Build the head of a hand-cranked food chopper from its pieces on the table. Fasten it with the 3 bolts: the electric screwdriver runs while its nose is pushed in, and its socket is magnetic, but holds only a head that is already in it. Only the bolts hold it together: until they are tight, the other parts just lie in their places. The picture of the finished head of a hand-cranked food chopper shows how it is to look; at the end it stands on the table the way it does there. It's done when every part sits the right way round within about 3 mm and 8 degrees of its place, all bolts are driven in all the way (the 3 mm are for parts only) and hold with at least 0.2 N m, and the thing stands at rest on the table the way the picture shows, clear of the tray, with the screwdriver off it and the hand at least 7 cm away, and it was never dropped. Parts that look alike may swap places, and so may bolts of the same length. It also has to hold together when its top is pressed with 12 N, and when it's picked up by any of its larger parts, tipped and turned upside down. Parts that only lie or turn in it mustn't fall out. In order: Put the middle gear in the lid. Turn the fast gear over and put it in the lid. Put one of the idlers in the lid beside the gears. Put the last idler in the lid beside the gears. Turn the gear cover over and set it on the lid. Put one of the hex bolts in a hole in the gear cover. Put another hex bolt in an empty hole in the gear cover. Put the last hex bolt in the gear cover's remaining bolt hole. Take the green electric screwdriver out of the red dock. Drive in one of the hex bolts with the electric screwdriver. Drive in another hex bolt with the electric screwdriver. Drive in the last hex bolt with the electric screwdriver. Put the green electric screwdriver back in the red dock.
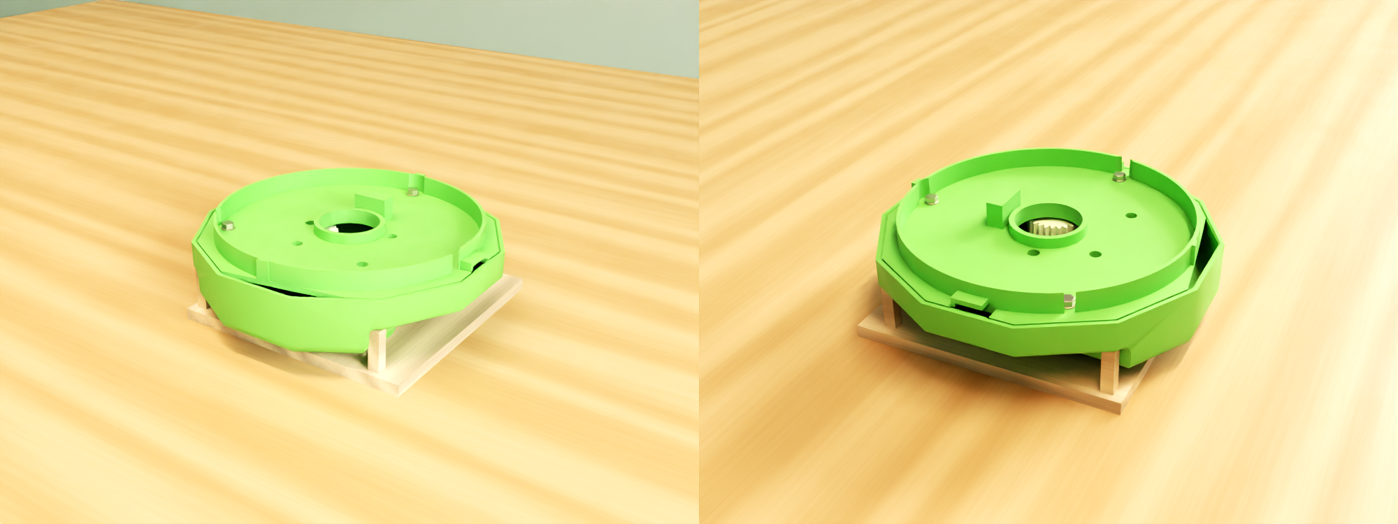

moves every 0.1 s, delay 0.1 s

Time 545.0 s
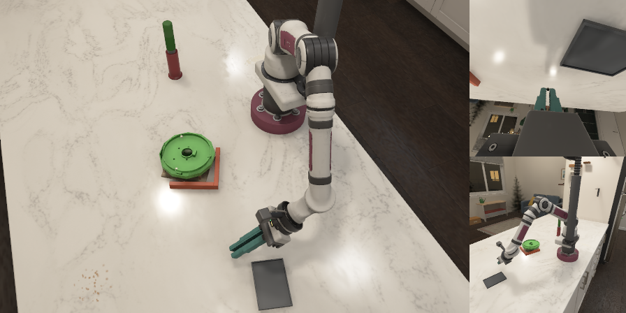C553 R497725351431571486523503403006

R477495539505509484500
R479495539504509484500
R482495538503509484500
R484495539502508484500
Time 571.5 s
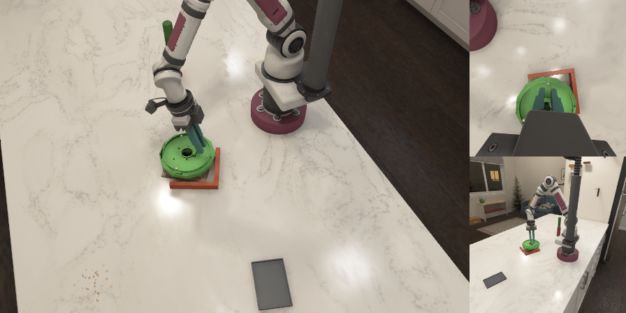C553 R478718422525596491474498404011

R472477525502514503500
R469477530502516503500
R469478534503517503500
R472479536503517503537
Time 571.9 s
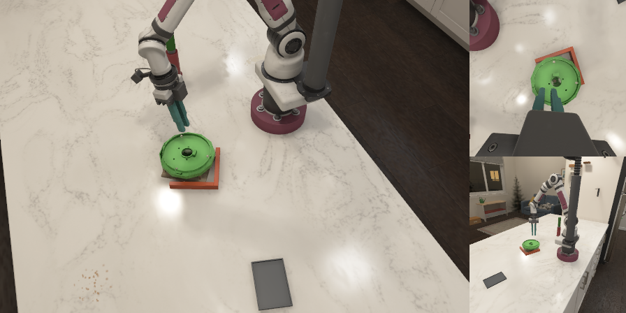C553 R465708433519597487453497412011

R474480538503517503500
R475481540504517502500
R478482542504517502500
R481483543504517502500
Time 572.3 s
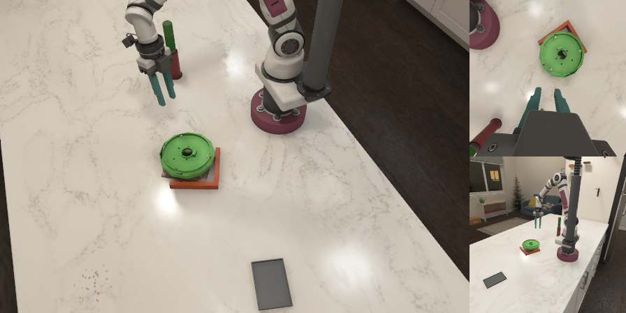C553 R454699450512598487432498427034

R484484545504517502500
R486485547505516502500
R489486548505516502500
R491487548505516502500
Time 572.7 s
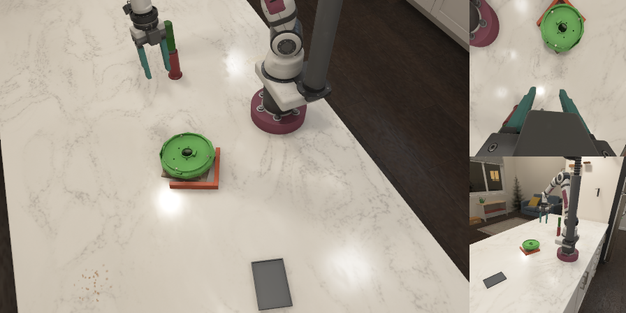C553 R448691470506599489416499446048

R494487549504517501500
R498488550504517501500
R501489550505516501500
R503490550505516501500
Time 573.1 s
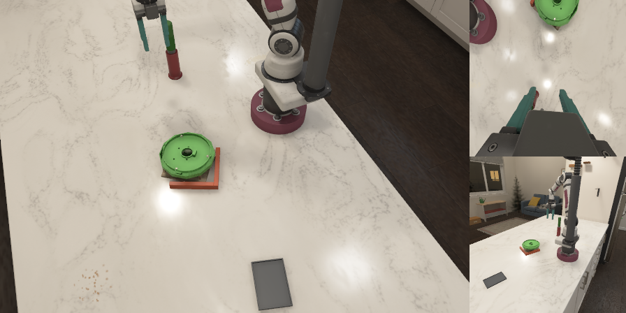C553 R446686491502600493405499468048

R506492548505515500500
R508494544504514500500
R508496535503511500500
R506498525503508500500
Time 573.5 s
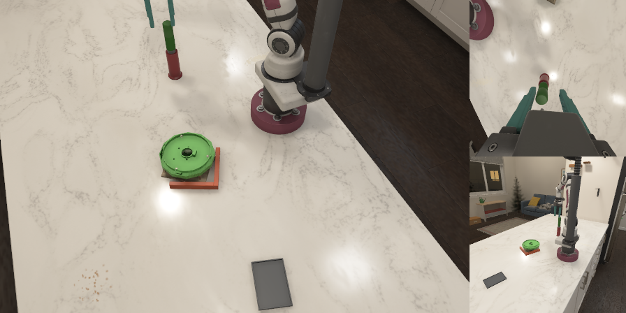C553 R449682511500600497401500490048

R504500514502505500500
R502500505
R500500501
R499500500501500499500
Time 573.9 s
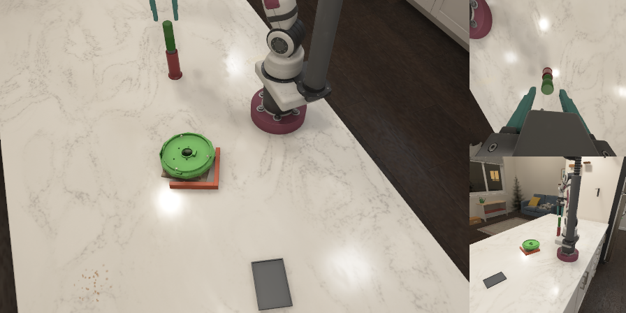C553 R451682515500600499400500496048

hold
hold
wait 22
R500501500
R501507501
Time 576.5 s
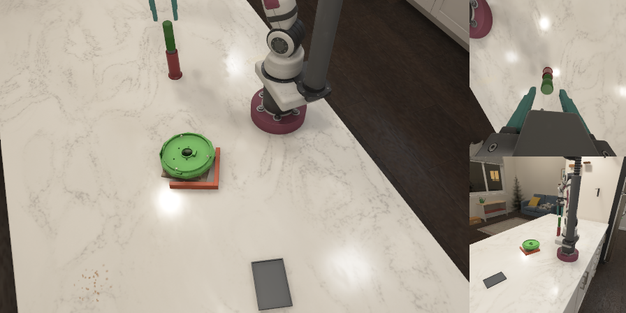C553 R450682515501600499400501496048

R501515501
R501522500
R501527499
R500529500
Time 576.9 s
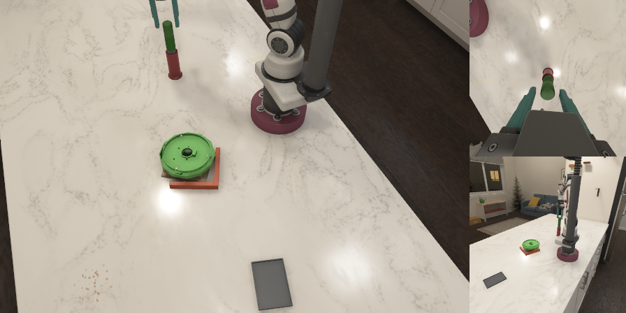C553 R451690516501600499400501495048

R500530500
R500530500
R500529500
R500523500
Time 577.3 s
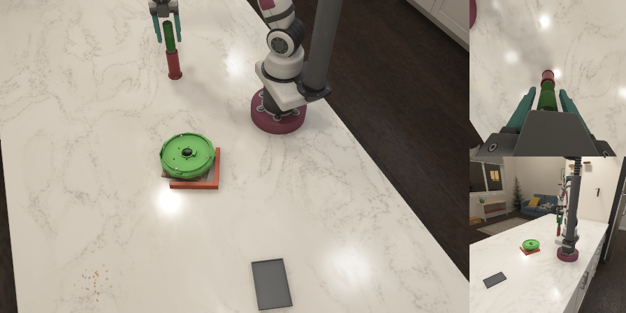C553 R451703516501600499400501495048

R500515500500500501460
R500507500500500501460
R500502500500500500460
R500500500501500500467
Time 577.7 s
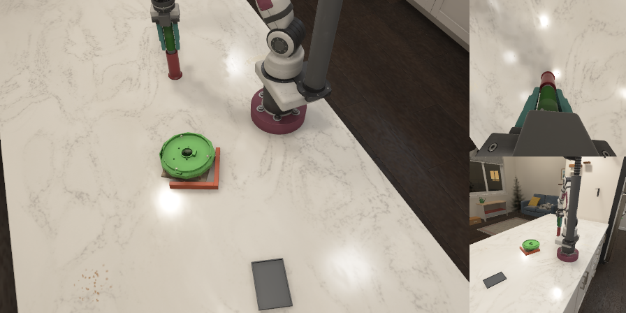C553 R451709516500600499400500495030

hold
hold
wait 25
R500497500
R500489500
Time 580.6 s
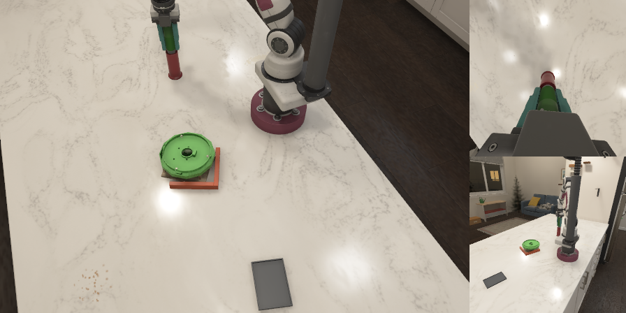C553 R451709516500600500400500495030

R500479500
R500469500
R500463500
R500463500
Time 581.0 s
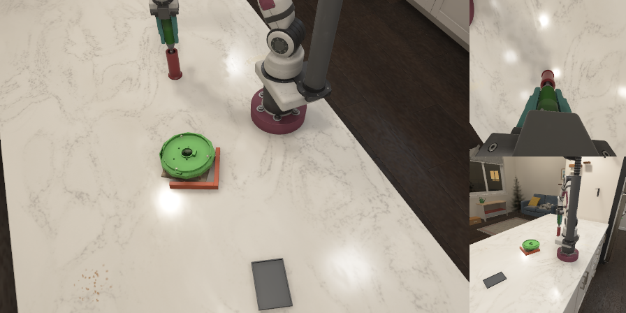C553 R451700515500600500400500496030

R498465498499499500500
R500503500500500500500
hold
hold
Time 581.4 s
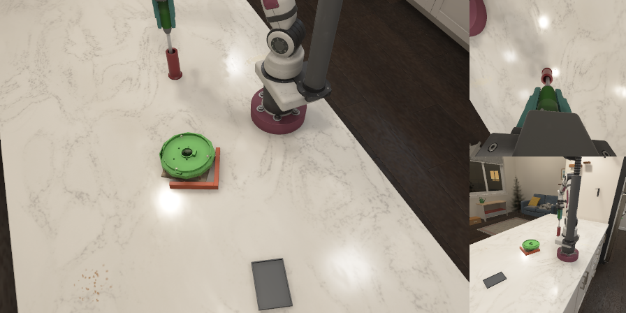C553 R451691515500600500400500495030

hold
hold
R500499500
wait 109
R500495500
R500486500
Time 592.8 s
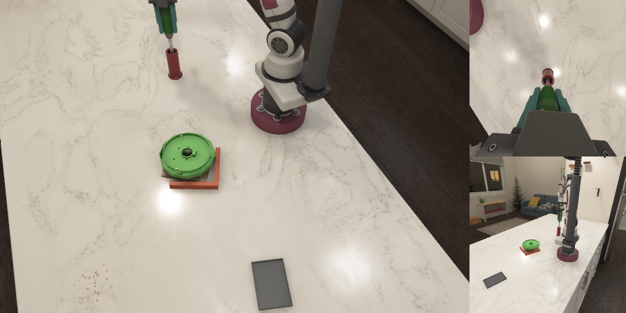C553 R451693515500600500400500495030

R498478497500499500500
R496475492500497500500
R492480481500495500500
R486490466500491500500
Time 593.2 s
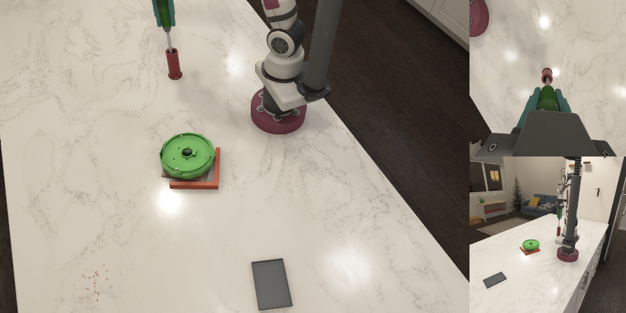C553 R450685514500600500400500494029

R482499456499487500500
R483503451499486500500
R487503450499486500500
R490503450499486500500
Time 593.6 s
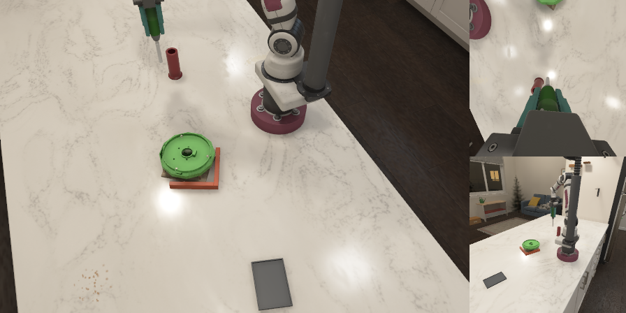C553 R443683497500600501403501477030

R492503449498487500500
R495503448498487500500
R499503448499486500500
R502503448499486500500
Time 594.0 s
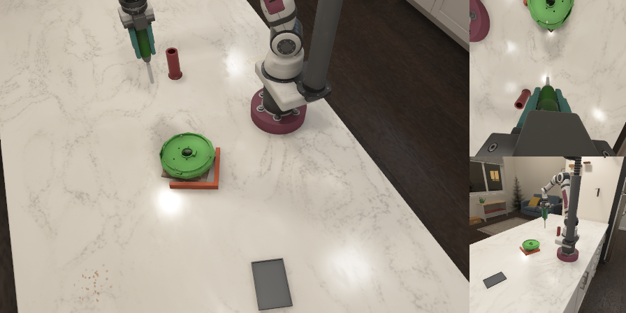C553 R440684475500600501409501458030

R505502448498486500500
R508503449498486500500
R511503450499486500500
R514503450499486500500
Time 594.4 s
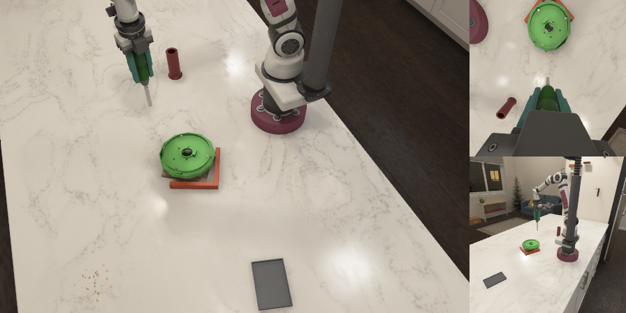C553 R441686452500600501420501439030

R517503451498486500500
R519503453498486499500
R522502454499487499500
R525502455499487499500
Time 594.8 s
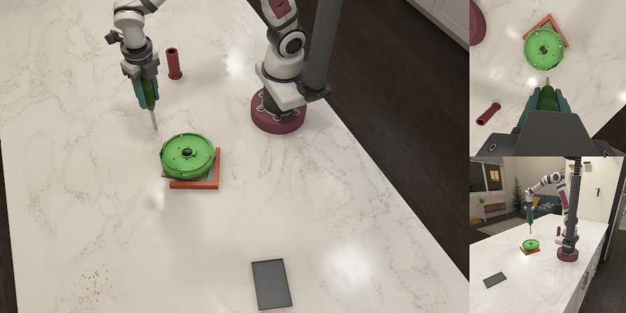C553 R448687431500600501435501424030

R526504458499487500500
R525509463499488500500
R520513474499491499500
R510515487
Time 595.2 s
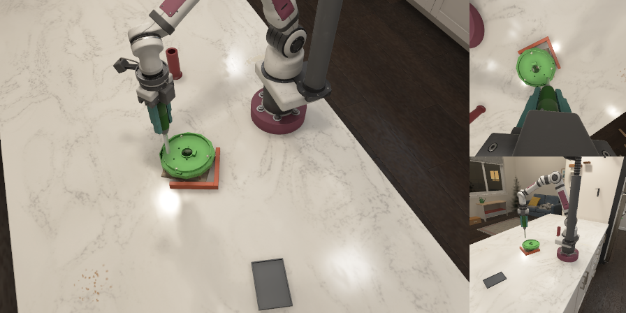C553 R458689413499600501450501413030

R503514496
hold
hold
hold
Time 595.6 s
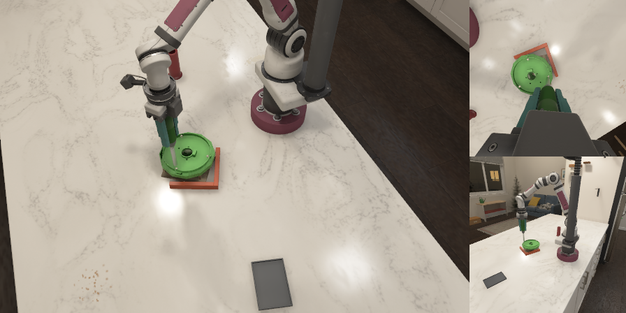C553 R461695410500600500454501411030

R500500500500499500500
hold
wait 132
R500500500
R501502499
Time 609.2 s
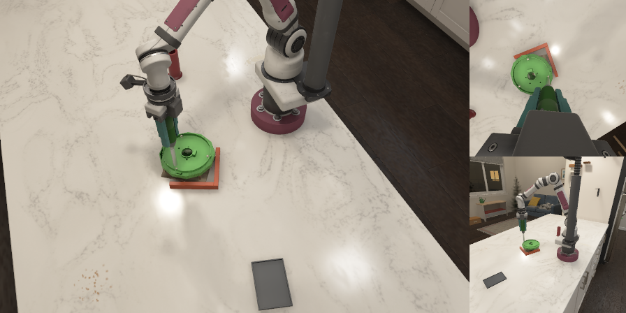C553 R461695410500600500454500411030

R501504499
R500504500
R500503500
R500503500
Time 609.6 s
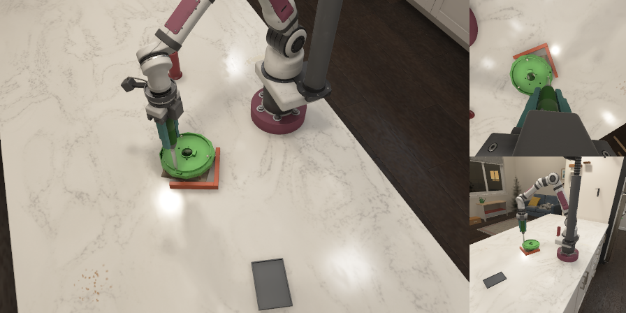C553 R461697410500600500454500411030

R500502500
R500501500
hold
R500499499
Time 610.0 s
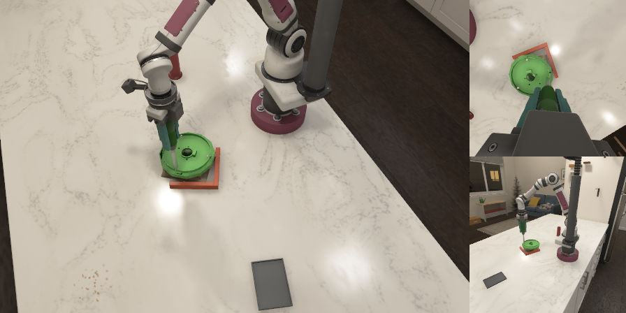C553 R461698410500600500454500411030

hold
R500499499
hold
hold
hold
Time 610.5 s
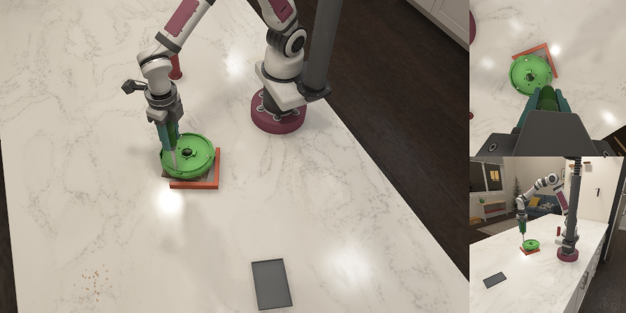C553 R461698409500600500454500411030

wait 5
R500500500
R500502500
R500504500
R500504500
R500505500
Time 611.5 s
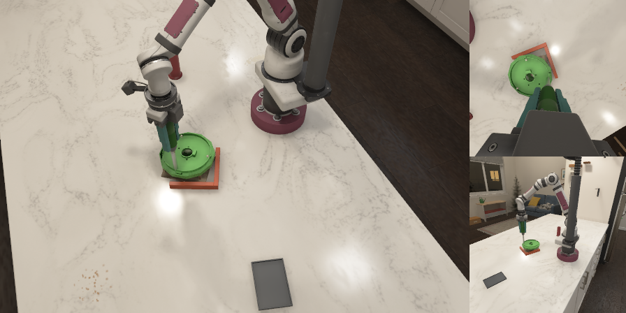C553 R461699409501600500454500411030

hold
hold
R500504500
hold
